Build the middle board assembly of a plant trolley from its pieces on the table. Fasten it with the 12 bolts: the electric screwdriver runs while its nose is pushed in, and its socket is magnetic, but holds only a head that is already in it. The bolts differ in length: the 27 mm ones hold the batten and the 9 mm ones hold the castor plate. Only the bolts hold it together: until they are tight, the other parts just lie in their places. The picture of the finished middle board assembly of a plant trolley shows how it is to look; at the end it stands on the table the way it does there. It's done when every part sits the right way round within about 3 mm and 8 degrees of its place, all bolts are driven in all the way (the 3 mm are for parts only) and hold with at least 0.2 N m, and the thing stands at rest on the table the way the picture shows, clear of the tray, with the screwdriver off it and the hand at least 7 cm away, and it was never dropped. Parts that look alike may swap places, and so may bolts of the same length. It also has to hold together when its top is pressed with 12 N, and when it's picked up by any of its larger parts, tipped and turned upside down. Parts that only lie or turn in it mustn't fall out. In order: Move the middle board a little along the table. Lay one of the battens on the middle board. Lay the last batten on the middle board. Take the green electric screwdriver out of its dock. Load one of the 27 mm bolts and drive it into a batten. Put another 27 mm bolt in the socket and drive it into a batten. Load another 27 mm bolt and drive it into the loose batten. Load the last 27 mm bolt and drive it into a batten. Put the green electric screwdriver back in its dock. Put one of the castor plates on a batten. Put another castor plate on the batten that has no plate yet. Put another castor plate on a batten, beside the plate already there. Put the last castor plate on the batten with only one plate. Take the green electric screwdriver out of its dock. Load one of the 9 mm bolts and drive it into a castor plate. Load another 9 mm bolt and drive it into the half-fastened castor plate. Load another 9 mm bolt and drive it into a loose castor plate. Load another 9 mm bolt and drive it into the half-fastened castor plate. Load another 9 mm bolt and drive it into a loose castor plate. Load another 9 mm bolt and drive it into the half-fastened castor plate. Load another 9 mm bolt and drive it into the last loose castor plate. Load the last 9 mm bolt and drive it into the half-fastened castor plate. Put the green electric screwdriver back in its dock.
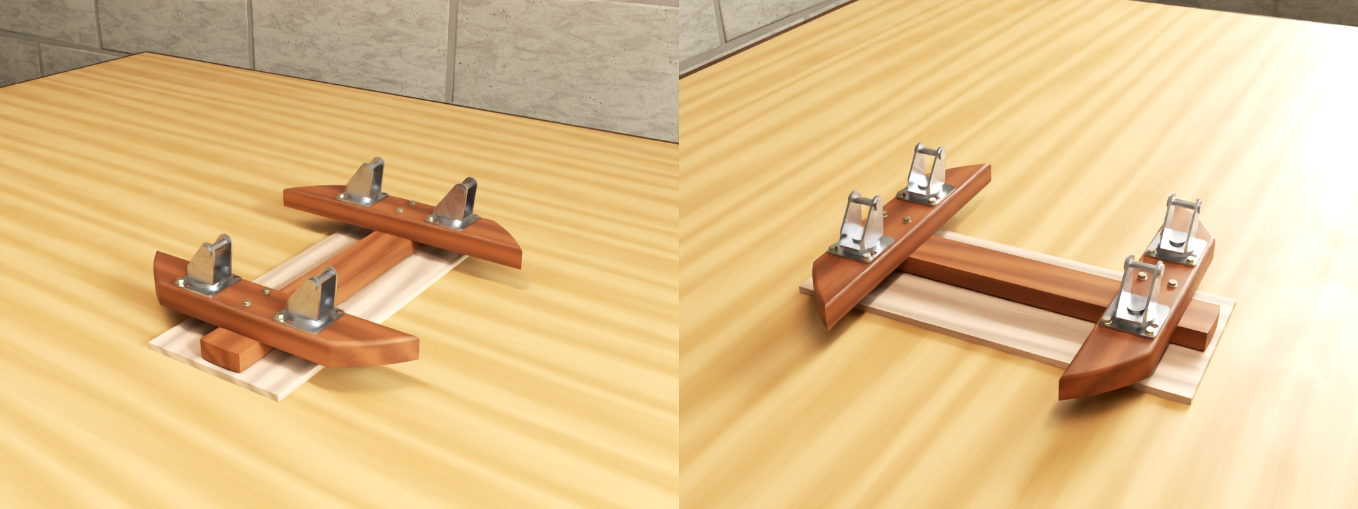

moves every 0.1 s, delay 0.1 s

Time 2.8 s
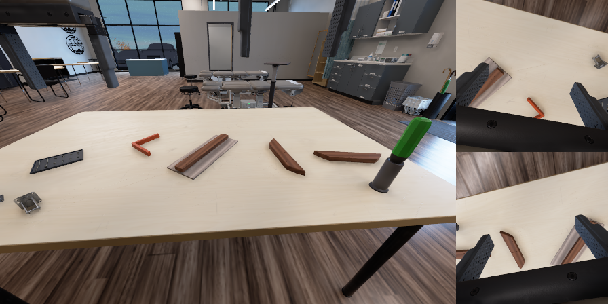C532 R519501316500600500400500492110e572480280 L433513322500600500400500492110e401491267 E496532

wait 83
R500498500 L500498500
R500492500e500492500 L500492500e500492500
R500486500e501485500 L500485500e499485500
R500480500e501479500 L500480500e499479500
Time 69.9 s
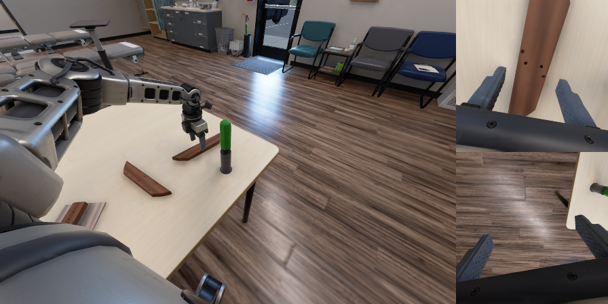C545 R561499296500600500410500543110e590477239 L470618378500600500564500423068e427534327 E525545

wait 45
L500502500
L500505500
L500509500
L500513500
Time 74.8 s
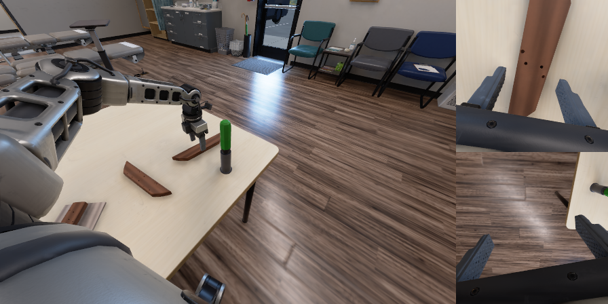C545 R561499296500600500410500543110e590477239 L470619378500600500564500423068e428535327 E525545

L500515500
L499514501
L499511501
L500508500
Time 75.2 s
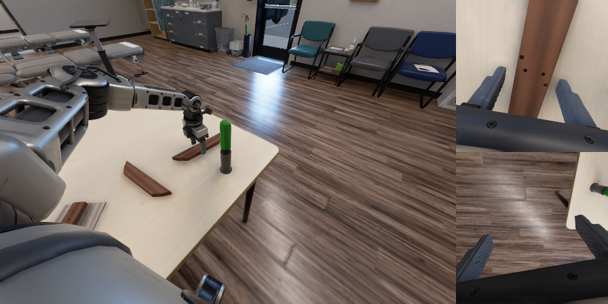C545 R561499296500600500410500543110e590477239 L469625378500600500564500423068e429538327 E525545

hold
L500502499500500500460
L500501499500500500460
L500502500500500500460
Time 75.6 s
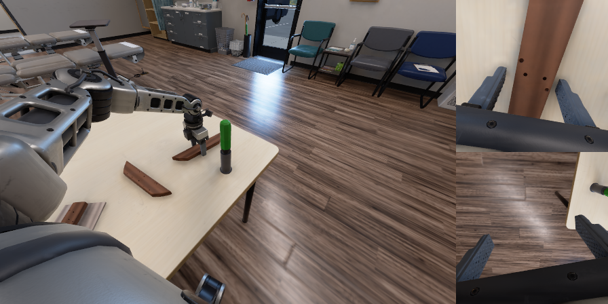C545 R561499296500600500410500543110e590477239 L469627378500600500564500423045e430539327 E525545

L500501500500500500490
L500501500500500500490
L500501500500500500490
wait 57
R499501501500500500460
R496505502500503502460e499498498 L500497500
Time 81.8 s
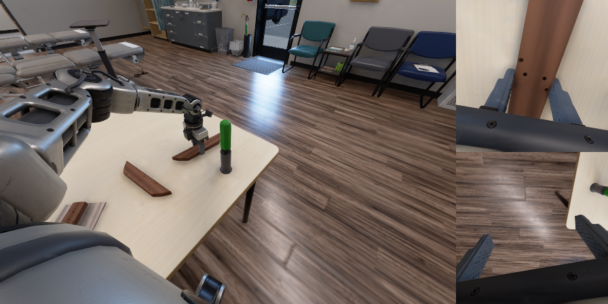C545 R561499297500600500410500543108e590477239 L469627378500600500564500423045e430539327 E525545

R491511504499507505460e499497497 L500492500
R485519507498512508500 L500482500
R478527510498517511500 L500475499500499500500
R472535514496521515500 L499470496499496498500
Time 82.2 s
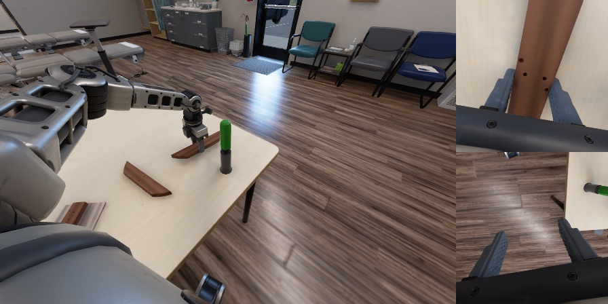C545 R556505299491600499416493555068e590477239 L469622378500600500564500423045e429537327 E525545

R468539516495524517500 L498468492498491495500
R466541516493526517500 L497469486497485491500
R466541515492526518500 L496472481496480487500
R468541515491525518500 L495474478495477485500
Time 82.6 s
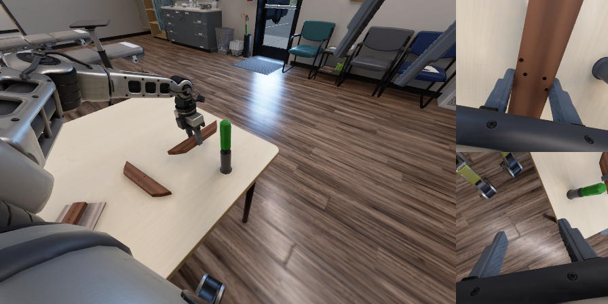C545 R543522306467594498445482581068e594483244 L468609373510599498576491435045e420531324 E525545

R469540516489524518500e507520514 L495475476494475484500
R470539516487523518500 L496476476493474484500
R470539517485522518500 L496478476491474484500
R472540517484522518500 L498480477489475484500
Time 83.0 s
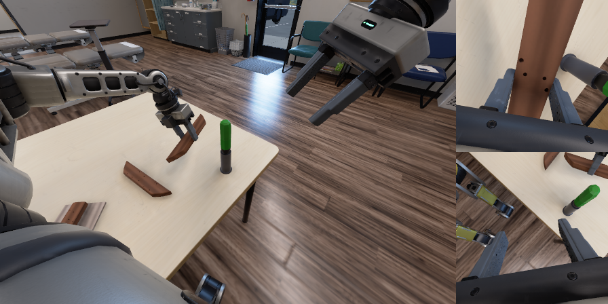C545 R529539312442582498481489598068e597492250 L466598363534594498589467469045e403530313 E525545

R473540517483521518500e501531520 L499483478487476484500
R474539517481519518500 L499485478486477484500
R476539517480517518500 L500486479485478484500
R479539516479516518500 L502487480484479484500
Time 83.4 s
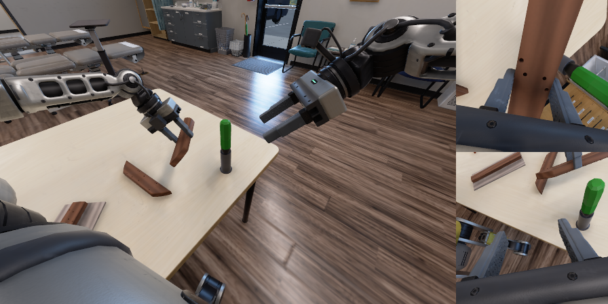C546 R517559322422563499511515598068e597508261 L465594355556583497582444510045e391535303 E525545

R481538516479515517500 L503487482483479484500
R483534515480513515500 L505487483481481484500
R487528513483510513500 L508488484480483484500
R491521510488507510500 L510488485479484484500
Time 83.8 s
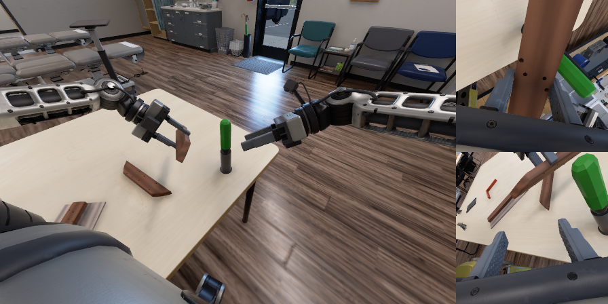C546 R510574329409542500522548585068e596528269 L467588348575566496559435548045e384536293 E525545

R495514506492504507500 L510488486478484484500
R497506502496502503500e496506502 L511487488477486484500
L513488489476487484500e498502495
Re500498500 L515489491476489484500
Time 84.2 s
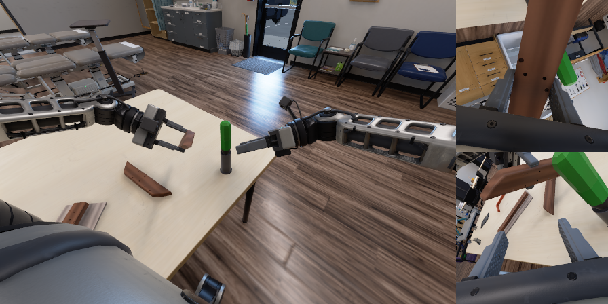C545 R508577329406534501522558578068e594535269 L473580339591542497526450583045e383534286 E525545

L515490492475491484500e501507502
R500498501 L517489494474493484500
L519491494473494484500
L519491495474495484500
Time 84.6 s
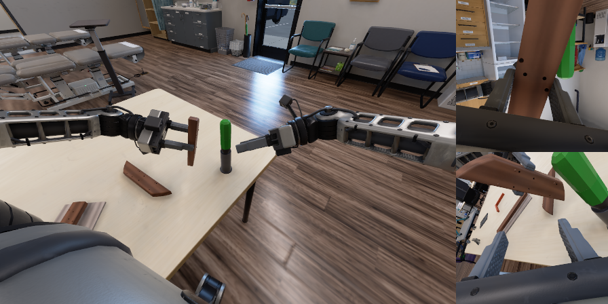C546 R508579331406534501522558578068e593538271 L479579339598521496509478597045e383537290 E525545

L518493495474497484500
L517496496473499484500
L517498497473501484500
L517501498473502484500
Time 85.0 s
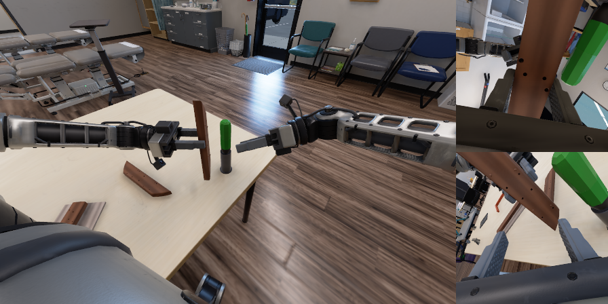C545 R508576329406534501522558578068e594534269 L487573334600496496505517598045e387535295 E525545

L517502498473503484500
L515502499476503485500
L513502500480503488500
L509502500486502491500
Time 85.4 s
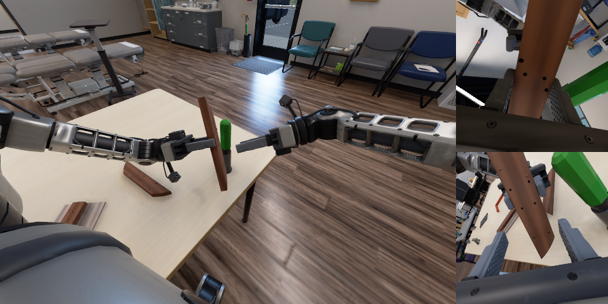C545 R508576329406534501522558578068e594534269 L494574334596471498518552583045e397541307 E525545

L506501500491501494500
hold
hold
L500500500500500500500
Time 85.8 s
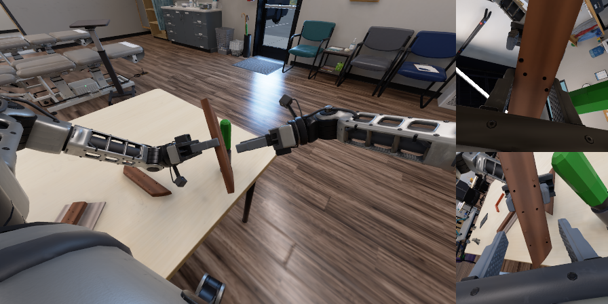C545 R508576329406534501522558578068e594534269 L496574334594466499522558579045e399543309 E525545

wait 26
R498500500
R495501500
R490503500
R487505500
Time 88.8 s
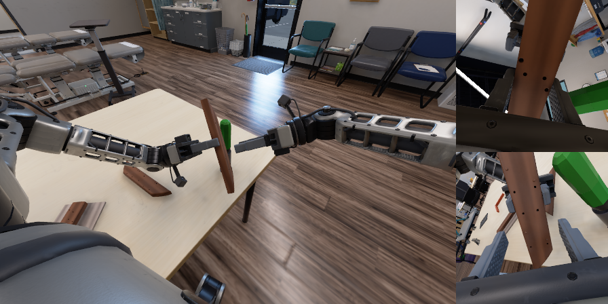C545 R507576329406534501522558578068e593534269 L496574334594466499522558579045e399543309 E525545

R484506501
R482507501
R482507500e488502507
R485505500
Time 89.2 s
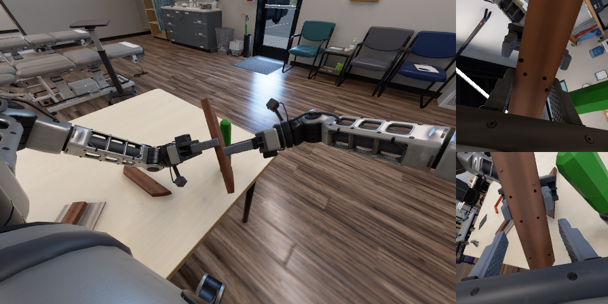C545 R498579329406534501522558578068e588536272 L496574334594466499522558579045e400542309 E525545

R490503500
R494503500
R497501500
R498501500500500500460
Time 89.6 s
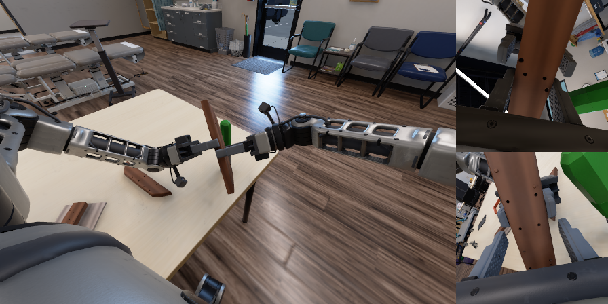C545 R495581329406534501522558578068e586538273 L496575334594466499522558579045e400543309 E525545

R499500500500499500460
R499500500500500500460
R499500499500500500490 L500500500500501500500
R499500500500500500490
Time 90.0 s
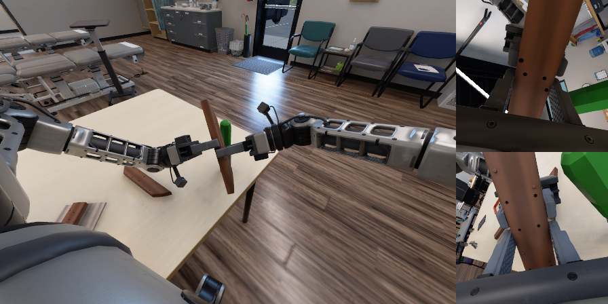C545 R495581329406534501522558578045e586538274 L496575334594466499522558578045e400543309 E525545

R500500500500499500490
hold
hold
R499500499
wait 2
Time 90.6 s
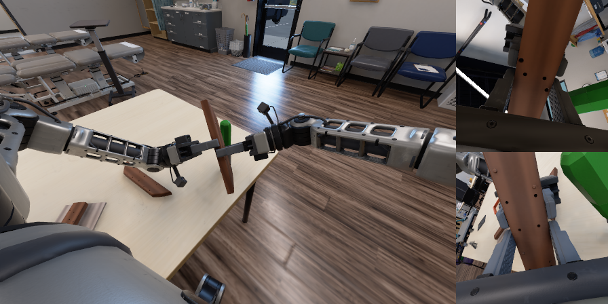C545 R495581329406534501522558578045e586538274 L496575334594466499522558578045e400543309 E525545

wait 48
L501500500500500500522
hold
L500500499
hold
